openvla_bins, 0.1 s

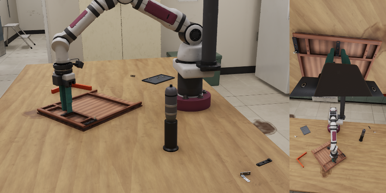R -291 44 1280, 1 95 32, -77 -20 61, 20. Camera 1254, -2 -95 -33

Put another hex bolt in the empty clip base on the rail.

134 120 134 131 132 126 77
